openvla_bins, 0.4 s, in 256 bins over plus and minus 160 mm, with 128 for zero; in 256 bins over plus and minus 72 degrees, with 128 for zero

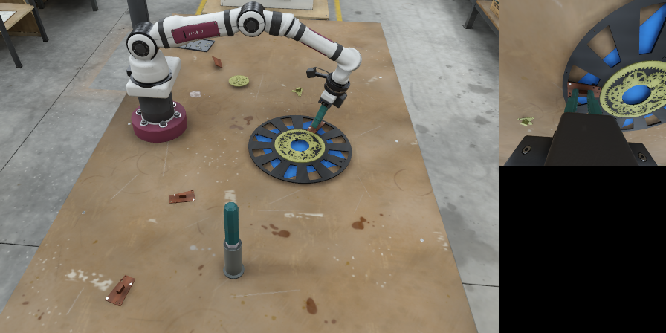R 213 -141 1271, -23 60 77, -53 58 -62, 17. Camera 1563, 0 -72 -69

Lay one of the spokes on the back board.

128 128 128 128 128 128 101
